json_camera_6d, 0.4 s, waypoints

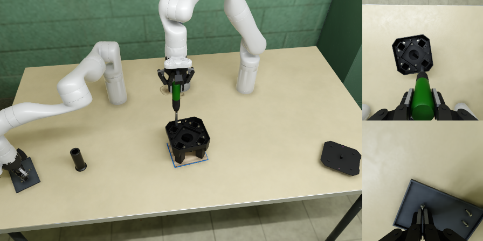R -633 223 1287, 4 64 77, -83 -40 38, 2. L -19 -127 1198, -1 69 72, -99 8 -9, 31. Camera 1121, -1 -68 -73
{"right": {"position": [-0.633, 0.223, 1.287], "rotation": [-0.550, 0.655, -0.519, -0.834, -0.399, 0.380], "gripper": 0.002}, "left": {"position": [-0.019, -0.127, 1.198], "rotation": [0.115, 0.720, -0.684, -0.993, 0.077, -0.086], "gripper": 0.031}}

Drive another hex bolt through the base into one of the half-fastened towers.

{"right": {"position": [-0.613, 0.179, 1.253], "rotation": [-0.400, 0.656, -0.640, -0.917, -0.286, 0.279], "gripper": 0.000}, "left": {"position": [-0.019, -0.127, 1.199], "rotation": [0.115, 0.719, -0.685, -0.993, 0.076, -0.086], "gripper": 0.021}}
